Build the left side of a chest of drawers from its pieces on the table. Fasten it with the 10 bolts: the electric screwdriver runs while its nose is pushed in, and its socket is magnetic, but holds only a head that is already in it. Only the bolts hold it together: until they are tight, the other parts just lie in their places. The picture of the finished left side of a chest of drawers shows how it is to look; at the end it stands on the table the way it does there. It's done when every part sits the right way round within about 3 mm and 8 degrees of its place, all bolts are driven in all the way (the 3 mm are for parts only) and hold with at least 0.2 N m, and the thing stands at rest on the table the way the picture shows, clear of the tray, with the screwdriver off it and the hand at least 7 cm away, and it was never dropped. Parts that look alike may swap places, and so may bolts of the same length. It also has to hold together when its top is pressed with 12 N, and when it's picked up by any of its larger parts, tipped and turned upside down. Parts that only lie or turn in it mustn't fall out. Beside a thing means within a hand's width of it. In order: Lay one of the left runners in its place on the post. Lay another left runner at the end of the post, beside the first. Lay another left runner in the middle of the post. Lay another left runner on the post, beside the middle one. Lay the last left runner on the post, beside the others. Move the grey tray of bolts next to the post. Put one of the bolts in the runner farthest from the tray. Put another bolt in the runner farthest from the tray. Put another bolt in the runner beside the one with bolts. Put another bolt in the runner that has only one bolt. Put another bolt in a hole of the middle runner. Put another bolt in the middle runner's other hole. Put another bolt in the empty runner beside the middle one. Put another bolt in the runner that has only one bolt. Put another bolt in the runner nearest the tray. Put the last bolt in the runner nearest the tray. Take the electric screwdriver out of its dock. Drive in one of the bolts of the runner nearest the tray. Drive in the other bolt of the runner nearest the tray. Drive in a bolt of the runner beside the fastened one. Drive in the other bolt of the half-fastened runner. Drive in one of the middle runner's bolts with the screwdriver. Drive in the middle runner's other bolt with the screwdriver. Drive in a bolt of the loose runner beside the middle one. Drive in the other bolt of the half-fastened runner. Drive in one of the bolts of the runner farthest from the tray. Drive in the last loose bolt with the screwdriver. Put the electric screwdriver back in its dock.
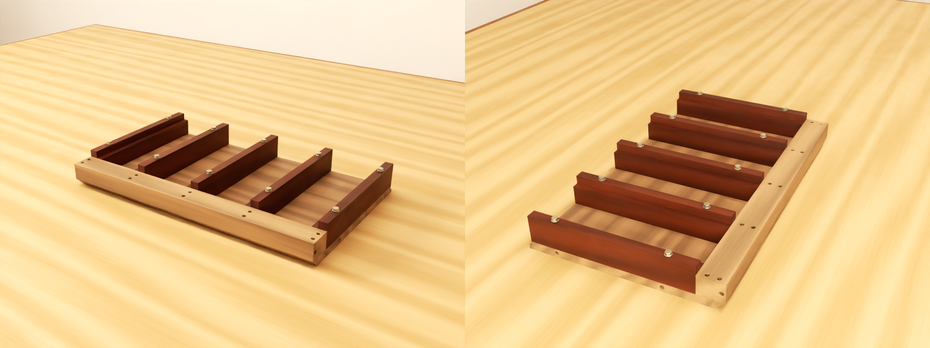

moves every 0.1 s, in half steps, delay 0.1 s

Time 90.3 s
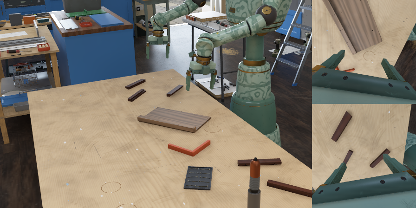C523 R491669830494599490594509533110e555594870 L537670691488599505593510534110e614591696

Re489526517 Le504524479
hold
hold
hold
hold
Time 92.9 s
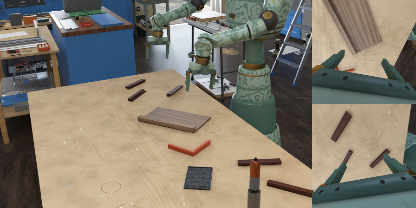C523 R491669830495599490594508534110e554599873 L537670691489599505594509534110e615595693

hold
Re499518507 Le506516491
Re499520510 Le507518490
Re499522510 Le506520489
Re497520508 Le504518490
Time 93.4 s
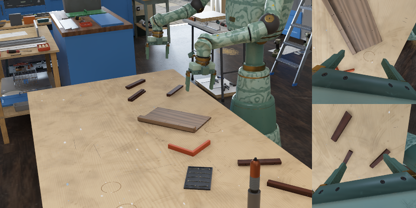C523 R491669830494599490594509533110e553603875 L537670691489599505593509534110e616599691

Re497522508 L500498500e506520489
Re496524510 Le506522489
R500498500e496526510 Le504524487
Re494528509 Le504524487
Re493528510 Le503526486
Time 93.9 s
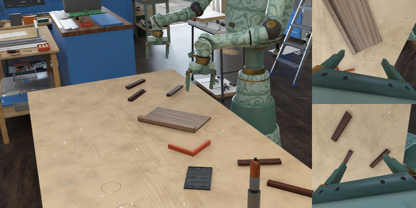C523 R491669830494599490594509533110e552610878 L537670691489599505594509534110e617605688

Re492528511 Le503526486
R501498501e492530511 Le503526486
Re490530510 Le501528484
Re489532509 L501498501e501528484
Re487532510 Le500528483
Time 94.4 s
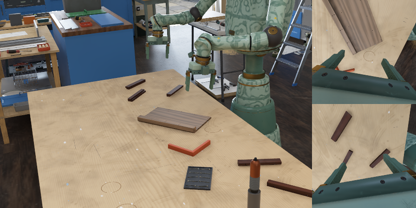C523 R491668830494599490594509533110e550618881 L537670691489599505593509534110e618613684

Re486532509 Le497528483
Re484532510 Le497530483
Re484530510 Le497530483
Re482530510 Le496528482
Re482530510 Le496528482
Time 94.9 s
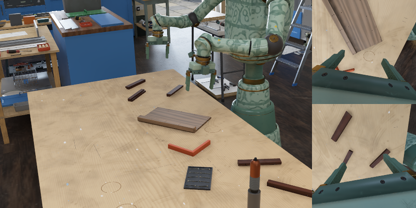C523 R491668830494599490594509533110e547627884 L537670691489599505593509534110e617620679

Re479530510 Le493528482
Re477528511 Le494528480
Re477526511 Le491528480
Re475526511 Le491526480
Re475524511 Le490526479
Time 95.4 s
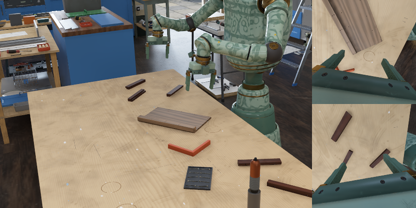C523 R491668830494599490594509533110e541634887 L537670691489599505593509534110e616627674

Re473522513 Le490526479
Re473522513 Le490524479
Re472520511 Le489522477
Re472518511 Le489522477
Re472516511 Le489522480
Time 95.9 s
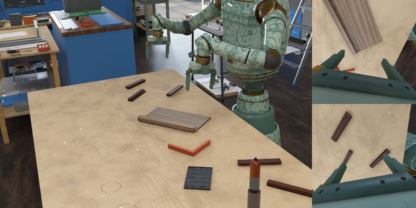C523 R491668830494599490594509533110e535639890 L537670691489599505593509534110e613633669

Re472514511 Le489520480
Re473514510 Le489518480
Re475514509 Le490518482
Re477512509 Le489516483
Re479510507 Le490514484
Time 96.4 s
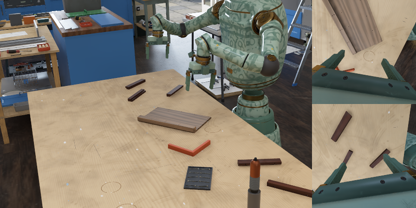C523 R491668830494599490594509533110e529643893 L537670691489599505594509534110e610638665

Re480508506 Le490514487
R500500500e482508504 Le490514487
hold
Re484508504 L500502500e491512489
Re482510504 Le490514487
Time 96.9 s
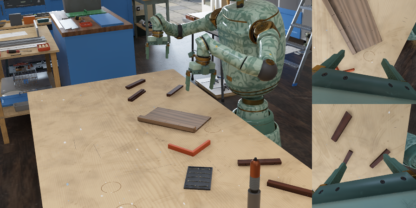C523 R491668830494599490594509533110e525644894 L537669691489599505593509534110e608641662

R503504500
Re486506503 Le493510490
R501498501 L503498500
Re487508501 Le493512490
hold
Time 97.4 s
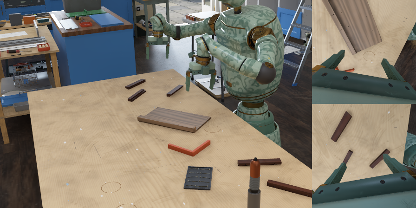C523 R491668830494599490594509533110e521646895 L537670691489599505593509534110e606644659

hold
Re492504500 Le494506494
R503502500
hold
hold
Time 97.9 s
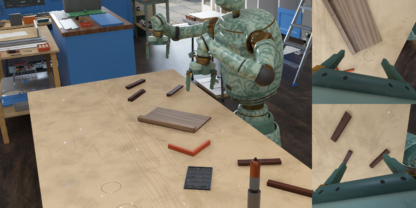C523 R491669830494599490594508533110e520647895 L537670691489599505594509534110e605645658

hold
hold
hold
hold
L501500501
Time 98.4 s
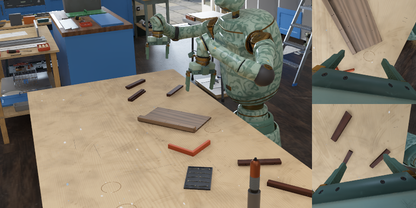C523 R491669830495599490594508534110e520648895 L537670691489599505594509534110e605645659

hold
hold
hold
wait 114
R500500500500500500460 L500498503501500501460
R491506492500502500460 L499498516501496501460
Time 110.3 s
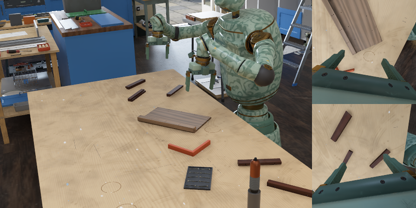C523 R491669830495599490594508533099e520648895 L537670691489599505594509534109e605645659

R482514482501506499460e487498484 L496496533504488501460
R466526469503516497482 L493494550510472504467
R453536459501528496500 L493494558517456508500
R445546451503542494500 L493494555521446510500
R442552445504550493500 L493494550523444508500
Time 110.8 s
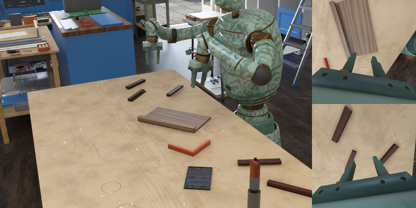C523 R479679819498600494600503509052e514650885 L535669704480597512575507566044e602645659

R440558444504554493500 L492494545524446507500
R442564448506554494500 L492494545527446507500e499510501
R448570454507554496500 L493494547528446506500
R455574458506550497500e494536426 L495494545530446504500
R467576468503536500500 L493492547530448504500
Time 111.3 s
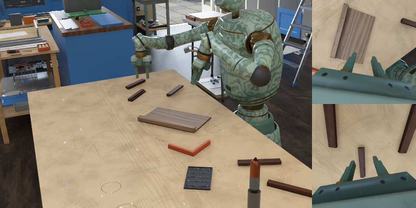C523 R465695807503600499594497466052e508657864 L533667714468592521538492592044e601646659

R482572479501522501500 L493492547531450503500
R491554492 L493492547533450501500
R497534497 L493492547534450500500
R501514499499502501500 L493492547535452498500
L495492545537452497500e487516507
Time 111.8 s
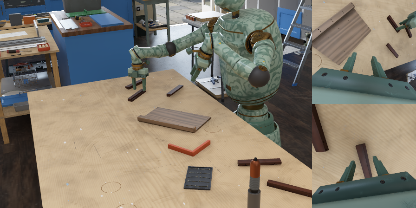C523 R463707804502600500590498457052e509663858 L531666726456585530493464593044e599647660

R501500501500500500500 L495492545538452496500
L493492547538454496500
L492492545538456496500
L493490547541456496500
L495490554541458493500
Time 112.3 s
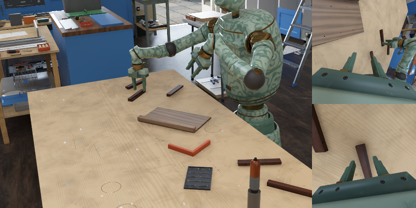C523 R463708804502600500590498457052e509663859 L530664738445575537456436563044e595650662

L495490557538464493500
L493492550524478496500
L496494535513490499500
L499496518
hold
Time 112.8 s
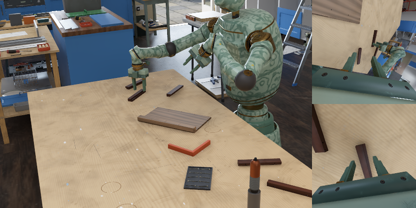C523 R463708804502600500590498457052e509663859 L529663749441569541443428540044e587652667

hold
R500498500
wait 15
R501500501
R500508500
R501516499
R501520499
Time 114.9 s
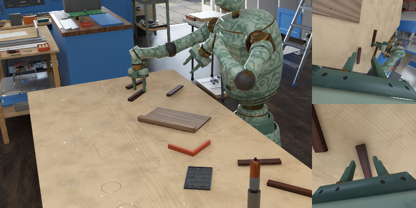C523 R463709804503600500590498457052e510664858 L529663749441569541443428540044e587653667

R500518500
R500516500
R501512501
R503506500
hold
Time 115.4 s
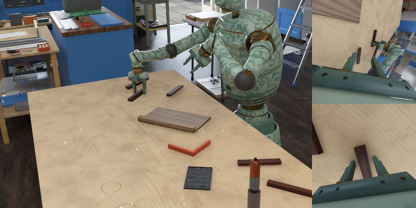C523 R463713804503600500590498457052e510666858 L529663749441569541443428540044e587653667

hold
R500498500500500500465
hold
hold
hold
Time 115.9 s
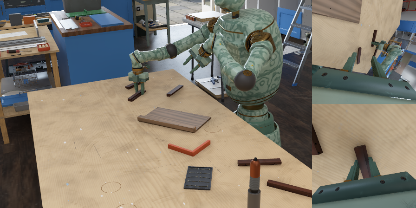C523 R462713804503600500590498457028e510666858 L529663749441569541443428540044e587653667

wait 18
R501496501 L499500501
R500484500 L494504509
R501466499499502501500 L486510520501506501500
R510444499497506500500 L475516537506518503500
R521426496494512497500 L465522550511530506500e485558533
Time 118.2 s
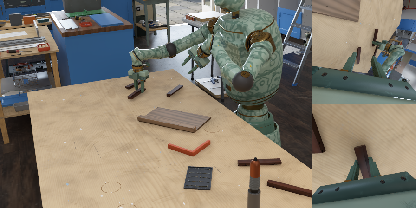C523 R463707803502600499589498455028e509663859 L525666753443568545446427542044e584656669

R541420487486526492500 L461526557514540508500
R562424480479538487500 L458528560517544511500
R581434476474544483500 L456526564518546515500
R593446471474544480500 L458526562520544517500
R599458469476544476500e514500542 L461524557518538515500
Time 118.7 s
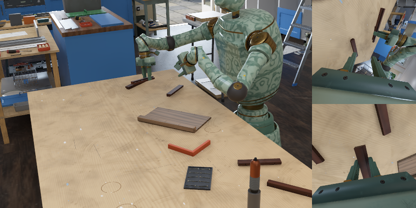C523 R480688798508597479569479431028e509656871 L513673770461554574472416547044e579672681

R602468469477544475500 L465520550516530513500
R605474469479542473500 L473514535511518508500
R605478469479540473500 L485510521
R596480471484530479500 L494504509
R582484477489518486500
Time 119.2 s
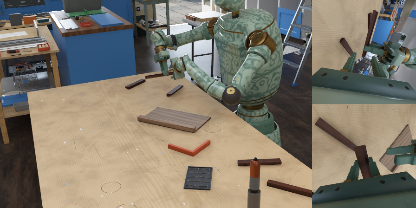C523 R505681790516589458534455418028e514657880 L507677778469546584484411543044e576678690

R559490483494508492500
R538494490
R518496496
hold
hold
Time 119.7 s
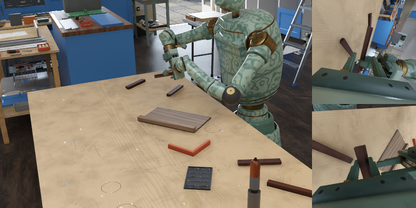C523 R514680787518587455529452418028e514657880 L507677778469546583484411543044e576678690

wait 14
L500500503
L496506510e496510516
L493512518
L492516528
L489516531
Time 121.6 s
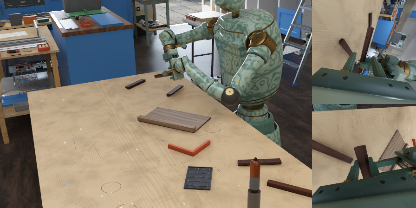C523 R514680787518587455529452418028e514657880 L505679782469546583484411543044e574680693

L490514530
L493512524
L496508516501500499500
L497504511
L499502507
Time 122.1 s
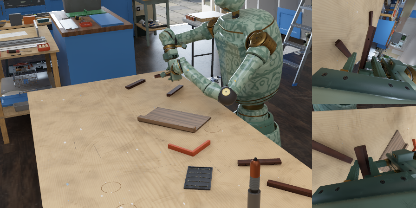C523 R514680787518587455529452418028e514657880 L503682788470545584484411542044e572681698

hold
hold
L501500499499500501463
hold
hold
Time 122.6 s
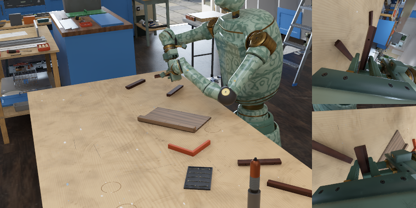C523 R514680787518587455529451418028e514658880 L503683788469546584484411543015e572681698

hold
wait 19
R501498501500500500524
hold
hold
hold
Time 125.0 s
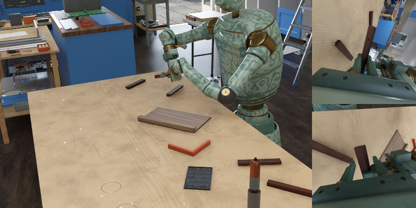C523 R514680788518587455529451418052e514658880 L503683788469546583484411543015e572682698

R500494503
R497482508e500494503
R494466517
R490450527 L501498501
R483450540503496503500 L500498494
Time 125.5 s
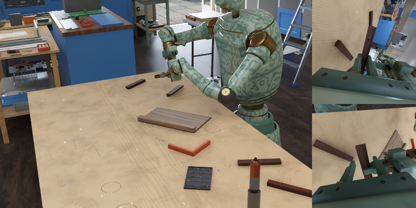C523 R512673791517587455529451418052e514653883 L503683788469546584484411543015e572681698

R473464555507486510500 L497500483
R466482565511476517500 L494504463497498494500
R462498567514470520500 L490510439489496486500
R463510565517466520500e510492518 L487514422479490476500
R465516564520464520500 L487516417469486469500
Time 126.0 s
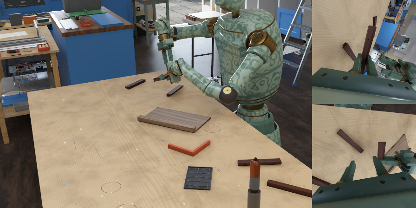C523 R504669807513594467553465423052e516647890 L501685775471555578474417549015e572676692

R465520564520464520500 L488516415463482463500
R463524565520464517500 L488514415460478463500
R463524562521464515500 L490514414460476466500
R463526562523462514500 L488514412459476468500
R465526561521464513500 L488516412460474469500
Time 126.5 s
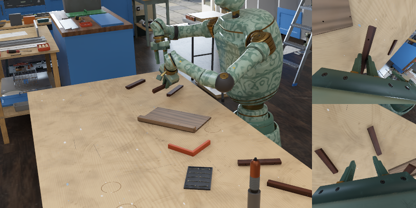C523 R495676824506599488580488442052e519646894 L498689752481586548441451564015e565656685

R466526562518468510500e513512513 L490518414457472472500
R469522557516474507500 L490522417457472475500
R476516541510486504500 L490528419457472478500
R486510523 L491538421460474480500
R494504511501500501500 L491552426469480486500
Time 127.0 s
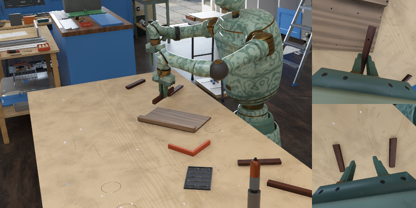C523 R488681837502600500590498457052e522648897 L496697726496600507416493555015e559644687

L493560442479488493500e496524513
L494558466
L499548487497500500500
L500534497
L500522500
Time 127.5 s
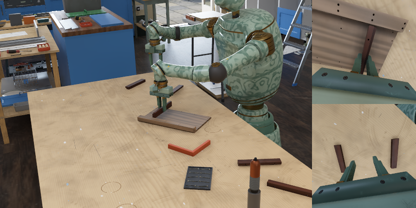C523 R488681837502600500590498457052e522648898 L495709720498600500414499552015e559650690

hold
hold
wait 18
L500500497
L497500494
L497502494
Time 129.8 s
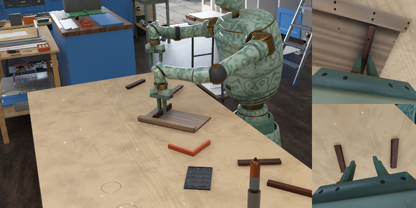C523 R488681837502600500590498457052e522648898 L494711719498600500415498552015e559651690

L500504497
L501506499
L501506499
L500504500
L501504501
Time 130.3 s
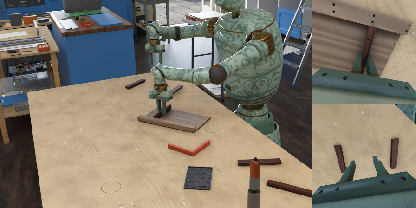C523 R488681837502600500590498457052e522648898 L494712718498600500415498552015e559652690

hold
hold
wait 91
L501504501500500500523
hold
hold
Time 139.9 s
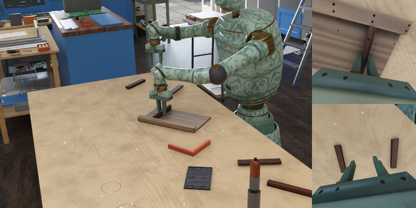C523 R488681837502600500590498457052e522648898 L494713719498600500415498552038e559652690

hold
R494500503 L501490499
R486504509 L500476500
R469512517500502500500 L501456501504504499500
R451518527500508500500 L506436506508510497500
